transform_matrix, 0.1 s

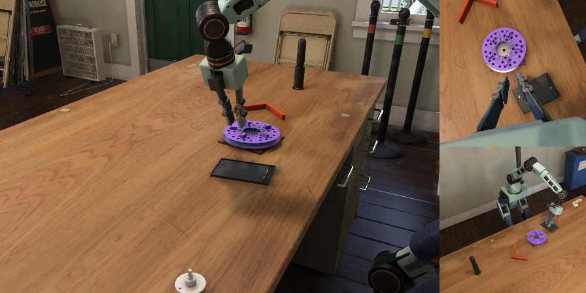R 582 21 114, -3 -40 -92, -100 7 0, 22. Base. Camera 156 946 509, 41 -81 -42, -89 -46 1
matrix: -0.063 -0.998 -0.031 0.582 -0.915 0.070 -0.398 0.021 0.400 0.003 -0.917 0.114; gripper: 0.022
base: 0.000 0.000 0.000

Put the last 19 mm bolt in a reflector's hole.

matrix: -0.036 -0.999 -0.023 0.583 -0.786 0.043 -0.617 0.051 0.617 -0.004 -0.787 0.091
